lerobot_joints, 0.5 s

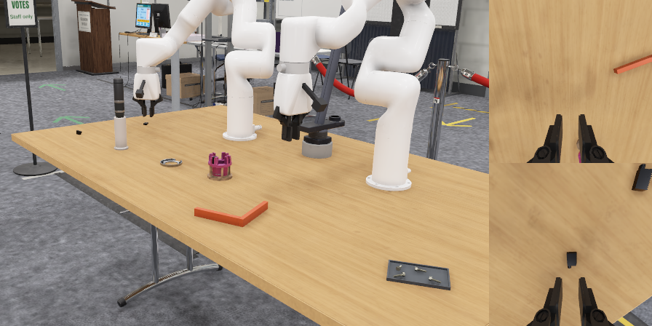R joints 42 -27 -112 136 -40 41 -82, 212 -724 53, 0 1 -100, 66 -75 -1, 21. L joints -15 -35 35 152 22 60 -87, 345 214 174, 0 -1 -100, 100 0 0, 20. Camera 1348 1200 510, -62 -73 -29, -76 65 2
{"right_j1.pos": 41.6, "right_j2.pos": -26.7, "right_j3.pos": -112.0, "right_j4.pos": 136.0, "right_j5.pos": -39.6, "right_j6.pos": 40.9, "right_j7.pos": -81.6, "right_grip.pos": 24, "left_j1.pos": -14.5, "left_j2.pos": -34.8, "left_j3.pos": 34.7, "left_j4.pos": 152.2, "left_j5.pos": 22.4, "left_j6.pos": 59.5, "left_j7.pos": -86.7, "left_grip.pos": 23}

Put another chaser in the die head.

{"right_j1.pos": 47.7, "right_j2.pos": -29.5, "right_j3.pos": -117.5, "right_j4.pos": 136.3, "right_j5.pos": -45.3, "right_j6.pos": 38.3, "right_j7.pos": -78.3, "right_grip.pos": 24, "left_j1.pos": -14.5, "left_j2.pos": -34.8, "left_j3.pos": 34.7, "left_j4.pos": 152.3, "left_j5.pos": 22.4, "left_j6.pos": 59.5, "left_j7.pos": -86.7, "left_grip.pos": 23}
